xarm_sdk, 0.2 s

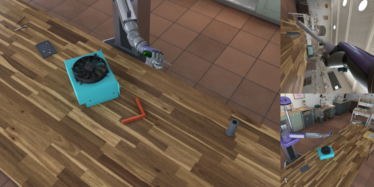R 605 761 271, 68 60 -42, -33 77 55, 0, tips 36 64 103, 19 32 75, 5 29 74, -8 26 69, -19 28 64. Base. Camera 1497 1298 1344, -52 -37 -77, -59 81 0
arm.set_servo_cartesian([604.5, 760.7, 270.7, 127.2, 46.3, 160.1])
arm.set_gripper_position(0)
arm.move_thumb(35.7, 63.9, 102.8)
arm.move_index(18.8, 32.2, 74.6)
arm.move_middle(5.5, 28.9, 73.5)
arm.move_ring(-8.3, 26.0, 68.7)
arm.move_little(-18.8, 28.5, 64.2)
base.move(0.0, 0.0, 0.0)

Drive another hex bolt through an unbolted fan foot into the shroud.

arm.set_servo_cartesian([600.5, 762.1, 271.6, 127.4, 37.0, 157.2])
arm.move_thumb(34.9, 64.8, 102.5)
arm.move_index(18.9, 31.6, 73.3)
arm.move_middle(5.5, 28.9, 73.6)
arm.move_ring(-8.7, 25.9, 68.1)
arm.move_little(-16.9, 28.9, 56.4)
base.move(0.0, -0.1, 0.0)
